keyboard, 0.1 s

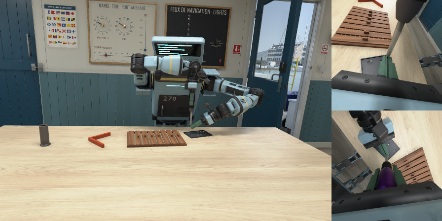R 162 239 1226, 1 100 0, -15 0 -99, 34. L 178 386 1225, -85 52 2, 2 0 100, 2. Base. Camera 1194, 1 23 97, 100 -4 0

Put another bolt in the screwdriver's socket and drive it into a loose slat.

R> x34 L> x2
